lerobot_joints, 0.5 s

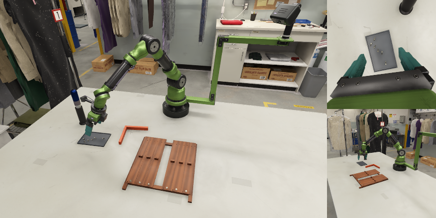R joints 28 33 -12 98 -32 42 -122, 352 -361 83, 0 -42 -91, -100 0 0, 90. Camera 987 174 691, -80 -21 -56, -24 97 -2
{"j1.pos": 28.2, "j2.pos": 33.3, "j3.pos": -12.3, "j4.pos": 98.0, "j5.pos": -32.3, "j6.pos": 42.0, "j7.pos": -122.5, "grip.pos": 96}

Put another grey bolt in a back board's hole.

{"j1.pos": 7.4, "j2.pos": 58.7, "j3.pos": -35.5, "j4.pos": 79.7, "j5.pos": -47.7, "j6.pos": 58.9, "j7.pos": -86.3, "grip.pos": 25}
